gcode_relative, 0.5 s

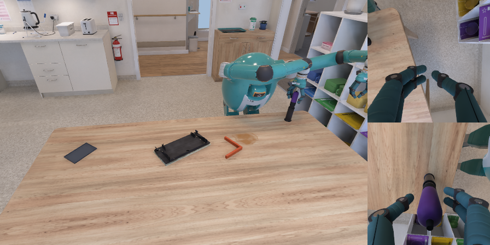R 306 178 928, 0 1 -100, -98 -18 0, 59, tips 0 -38 146, 12 38 146, -12 38 146. L 440 481 1000, 0 1 -100, 27 96 1, 10, tips 0 14 146, 12 -12 146, -12 -13 147. Base. Camera 1488 -717 1586, -83 11 -55, 13 99 0

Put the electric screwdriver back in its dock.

T1 G91 G1 X-0.1 Y-1.5 Z67.9 A0.0 B0.0 C0.0 S59.8
T2 G91 G1 X0.0 Y0.0 Z0.0 A0.0 B0.0 C0.0 S9.4
